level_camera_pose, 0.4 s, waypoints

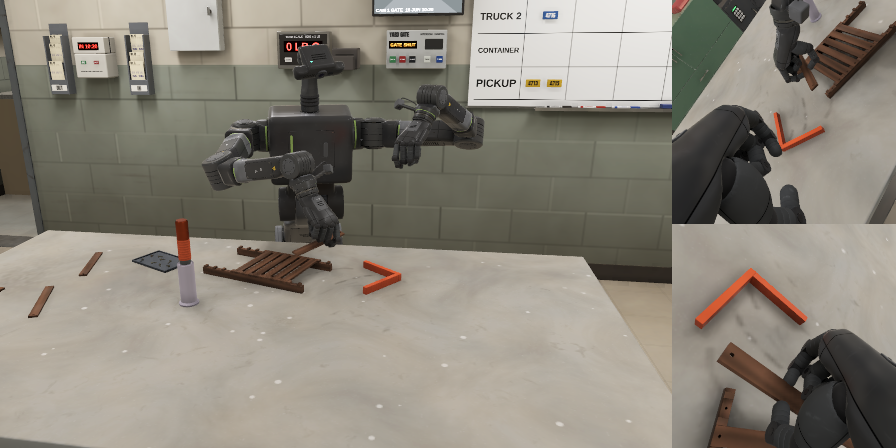R -42 530 1445, -12 98 15, 72 19 -67, 7, tips 17 31 106, 18 62 108, 7 45 63, -10 43 56, -22 42 51. L 196 365 1621, 0 100 0, 64 0 77, 18, tips 17 -24 107, 17 -70 107, 6 -44 74, -10 -40 66, -21 -39 59. Base. Camera 618, 0 31 95, 100 1 0
R490633611488598515572519433007t500500500i500500500m500500500r500500500l500500500 L549591655500600500564500577018t500500500i500500500m500500500r500500500l500500500 B500500500

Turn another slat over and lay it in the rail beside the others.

R490632611489598515572518433000t500502498i501494498l501499500 L549591655499600500564501577019t500501500 B507396579
